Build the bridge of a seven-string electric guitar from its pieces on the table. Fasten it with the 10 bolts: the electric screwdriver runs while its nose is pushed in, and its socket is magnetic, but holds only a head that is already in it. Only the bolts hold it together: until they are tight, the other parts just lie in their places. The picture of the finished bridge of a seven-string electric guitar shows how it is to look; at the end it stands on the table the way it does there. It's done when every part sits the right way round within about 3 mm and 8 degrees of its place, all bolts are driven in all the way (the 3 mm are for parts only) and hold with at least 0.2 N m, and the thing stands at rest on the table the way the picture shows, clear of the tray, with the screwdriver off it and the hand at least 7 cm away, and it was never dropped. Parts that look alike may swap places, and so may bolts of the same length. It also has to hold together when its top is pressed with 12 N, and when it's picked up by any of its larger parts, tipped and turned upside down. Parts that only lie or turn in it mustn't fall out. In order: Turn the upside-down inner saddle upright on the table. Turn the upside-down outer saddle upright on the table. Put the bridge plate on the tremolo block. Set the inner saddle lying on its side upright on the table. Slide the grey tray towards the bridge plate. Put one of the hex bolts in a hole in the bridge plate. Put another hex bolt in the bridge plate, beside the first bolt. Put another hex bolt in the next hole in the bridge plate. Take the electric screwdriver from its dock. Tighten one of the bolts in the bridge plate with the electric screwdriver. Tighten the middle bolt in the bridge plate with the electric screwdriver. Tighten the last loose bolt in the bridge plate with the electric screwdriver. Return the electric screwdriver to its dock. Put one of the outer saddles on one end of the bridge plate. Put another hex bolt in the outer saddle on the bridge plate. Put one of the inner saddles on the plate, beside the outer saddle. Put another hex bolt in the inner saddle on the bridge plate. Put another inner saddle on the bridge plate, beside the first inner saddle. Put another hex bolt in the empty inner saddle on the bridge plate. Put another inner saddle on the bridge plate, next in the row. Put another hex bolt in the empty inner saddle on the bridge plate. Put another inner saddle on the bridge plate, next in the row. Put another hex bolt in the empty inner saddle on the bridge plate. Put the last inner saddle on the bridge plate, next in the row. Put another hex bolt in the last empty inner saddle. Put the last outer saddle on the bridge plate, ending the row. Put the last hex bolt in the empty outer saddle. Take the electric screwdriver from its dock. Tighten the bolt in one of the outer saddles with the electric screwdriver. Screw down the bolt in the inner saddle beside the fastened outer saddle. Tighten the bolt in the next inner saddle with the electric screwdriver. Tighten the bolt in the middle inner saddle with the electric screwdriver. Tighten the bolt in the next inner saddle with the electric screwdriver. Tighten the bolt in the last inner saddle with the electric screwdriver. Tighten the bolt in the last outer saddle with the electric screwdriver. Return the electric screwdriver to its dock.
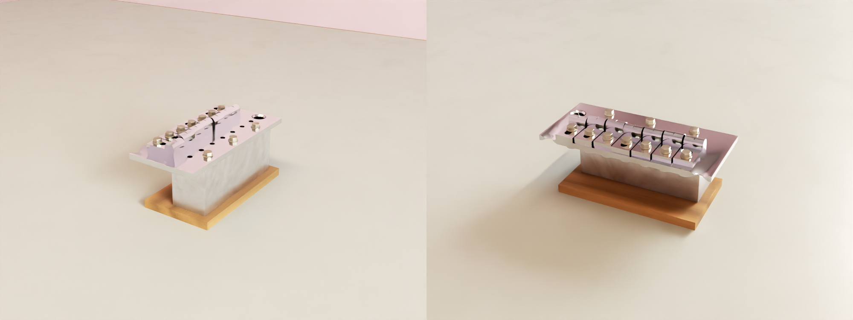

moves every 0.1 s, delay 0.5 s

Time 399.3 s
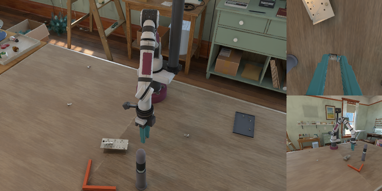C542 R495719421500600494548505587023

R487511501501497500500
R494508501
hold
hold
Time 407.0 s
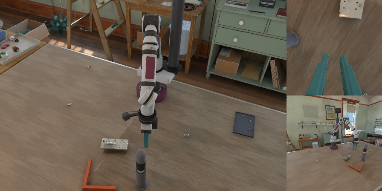C542 R499717414498600497508503600023

R555503507
R554503509500501499500
R553502512500502499500
R552501513500502499500
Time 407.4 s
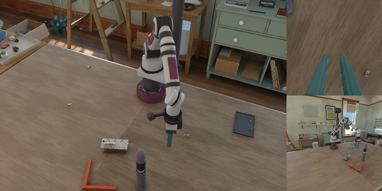C542 R526717414498600499509501600023

R550504513500502499500
R548505514
R549506517500502499500
R550506519500502499500
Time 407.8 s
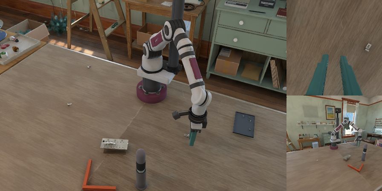C542 R549718417498600500511500599023

R550507520499502499500
R548508522499502498500
R546508522500502498500
R545508523500503498500
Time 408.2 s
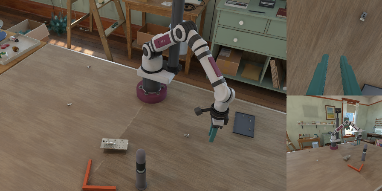C542 R571719423498600500513501599023

R546511525499503498500
R544513526499502498500
R541514526500502498500
R536516525
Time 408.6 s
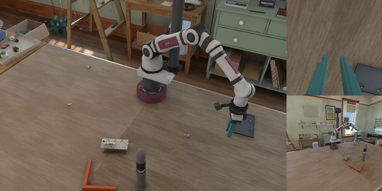C542 R592722431498600499516502599023

R528518521
R519518515
R510515508
R504512504
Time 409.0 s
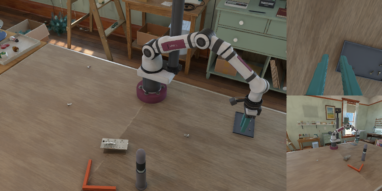C542 R609726440498600498520502598023

hold
R501502500500499500500
hold
hold
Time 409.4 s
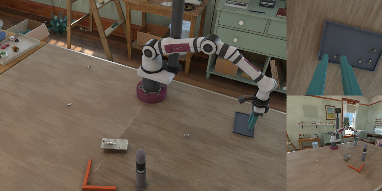C542 R623733451499600498521502598023

hold
hold
hold
hold
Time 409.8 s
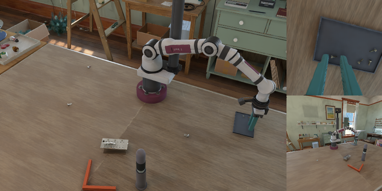C542 R624737452500600498521502598023

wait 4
R500500500500500500496
R500502500
R501505500
R501508500500501499500
R501510500
R500508500
R501504500
R500502500
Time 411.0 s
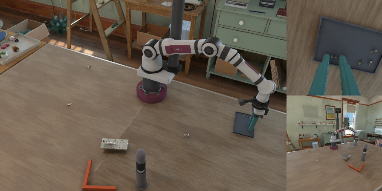C542 R625737452500600498520502598019

R500501500500500500493
hold
hold
hold
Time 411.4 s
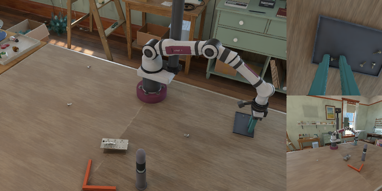C542 R625741452500600498521502598019

hold
hold
hold
hold
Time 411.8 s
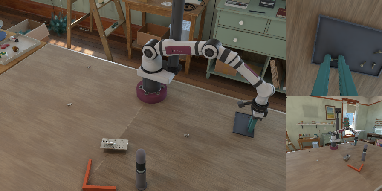C542 R625741452500600498521502598014

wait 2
R500500500
R501495500
R500492501
R495495501
R492501500
R493504500
R497505500
R499504501
R500503501
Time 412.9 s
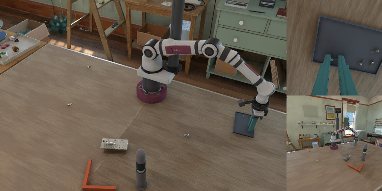C542 R625739452500600498521502598014

hold
hold
hold
hold
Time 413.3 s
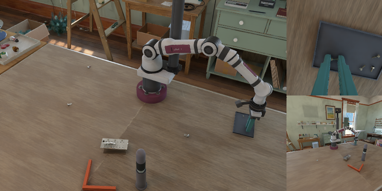C542 R622740452500600498521502598014

hold
R500501500500500500505
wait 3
R500499499
R500493499
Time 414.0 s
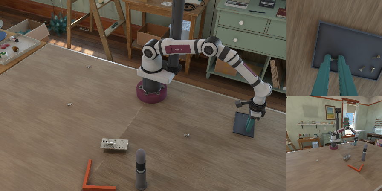C542 R622741452500600498521502598014

R500487500500497500500
R500483499499491500500
R500485498499483499500
R500490498500475499500
R500495498500469500503
R500497497500467501500
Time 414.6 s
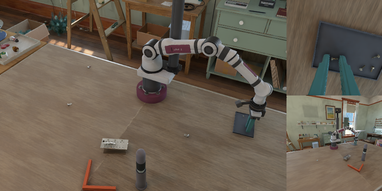C542 R622740452500600498521502598019

R499498497500466500500
R499499498499466500495
R499500498499467500500
R500501498500467500500
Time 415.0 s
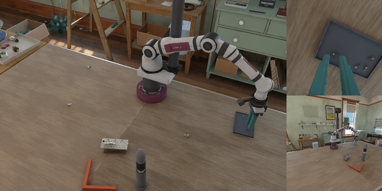C542 R622734451502600498497502600019

R500501498500467500500
R500501499500469500500
R500502499500473500500
R500503499500477501500
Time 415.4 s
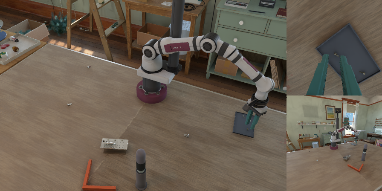C542 R622733449502600498449503586022

R499503499500483501500
R499503499500489500500
R500503499500494500500
hold
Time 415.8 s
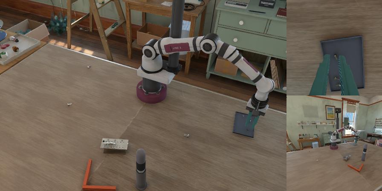C542 R623733447503600499415503552017

hold
hold
hold
hold
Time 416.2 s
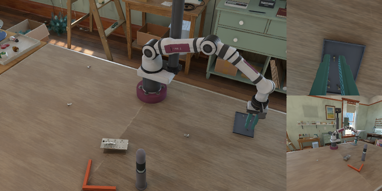C542 R624734446502600500404502527017

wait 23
R500501500500499500497
R500505501
R500509502
R500512502499500499500
R500513501
R499510500
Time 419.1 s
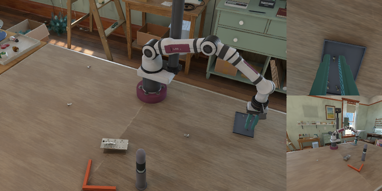C542 R624735446502600500403502525017

R500505500
R500502500
R500501500500500500486
hold
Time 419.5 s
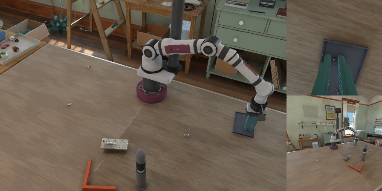C542 R624738447502600499403502525014

hold
hold
hold
hold
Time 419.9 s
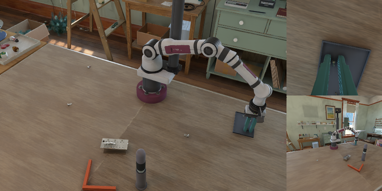C542 R624741447503600499403503525014

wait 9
R500499500
R500492500
R497482497500501501500
R487475491499503502500
R476473484497506504500
R463475477496510508500
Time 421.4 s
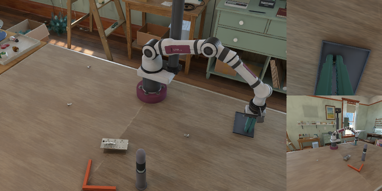C542 R624741447502600499403503525006

R454480473495513511500
R450485473494514513500
R448488474493514514500
R447490474492515515500
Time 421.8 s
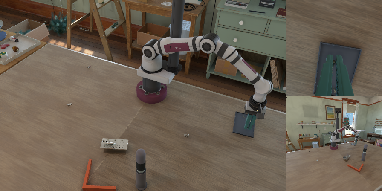C542 R621734445502600498404502527006

R446491475492515515500
R444492477492515516500
R442493479492515516500
R441494481491515516500
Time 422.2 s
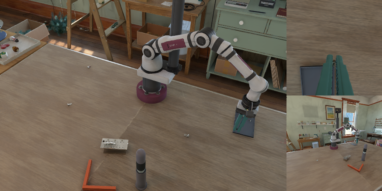C542 R600724433486599492411491545006

R441495483491515516500
R441496485491514517500
R442497486490514517500
R442497487490514517500
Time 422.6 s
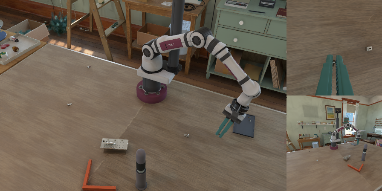C542 R579721425466593487424482563006

R441497489490513518500
R442497491490513518500
R444498493490512518500
R444498493490512518500
